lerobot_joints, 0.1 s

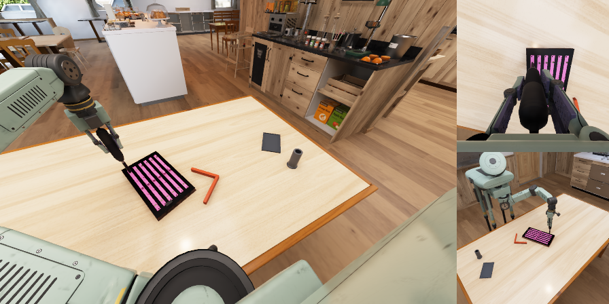R joints -59 112 87 79 69 97 -43, 772 164 184, 0 0 -100, 36 -93 0, 31. Torso joints 579. Base. Head -26 45. Camera 229 -36 551, 63 -31 -71, -44 -90 0
{"j1.pos": -58.5, "j2.pos": 111.8, "j3.pos": 86.9, "j4.pos": 78.6, "j5.pos": 69.2, "j6.pos": 97.0, "j7.pos": -43.3, "grip.pos": 25, "t1.pos": 579.3, "forward.pos": 0.0, "left.pos": 0.0, "turn_left.pos": 0.0, "pan.pos": -26.1, "tilt.pos": 45.1}

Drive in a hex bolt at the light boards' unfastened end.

{"j1.pos": -58.3, "j2.pos": 111.7, "j3.pos": 87.0, "j4.pos": 77.9, "j5.pos": 69.4, "j6.pos": 97.1, "j7.pos": -42.8, "grip.pos": 0, "t1.pos": 579.4, "forward.pos": 0.0, "left.pos": 0.0, "turn_left.pos": 0.0, "pan.pos": -26.1, "tilt.pos": 45.1}
